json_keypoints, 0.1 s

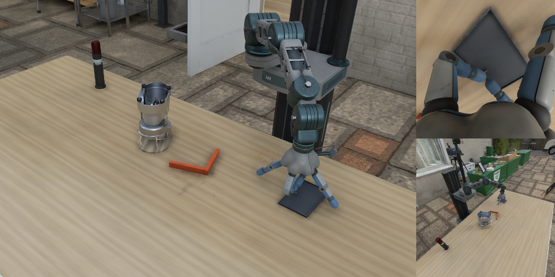R 581 331 13, 0 0 -100, 100 2 0, 5, tips 0 -12 128, 124 0 138, 0 12 128, -124 0 138. Base. Camera 1612 740 888, -68 -49 -54, -60 80 3
{"arm": {"points": [581.4, 331.7, 133.0, 568.7, 331.1, 13.0, 594.1, 331.7, 13.0], "thumb": [0.0, -12.2, 127.6], "index": [124.2, 0.0, 138.0], "middle": [0.0, 12.1, 127.6], "ring": [-124.1, 0.0, 137.9]}, "base": [0.0, 0.0, 0.000]}

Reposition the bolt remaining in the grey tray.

{"arm": {"points": [580.0, 332.2, 120.9, 567.6, 331.7, 0.9, 592.7, 332.3, 0.9], "thumb": [0.0, -11.8, 127.5], "index": [123.8, 0.0, 137.8], "middle": [0.0, 12.3, 127.6], "ring": [-123.4, 0.0, 138.6]}}
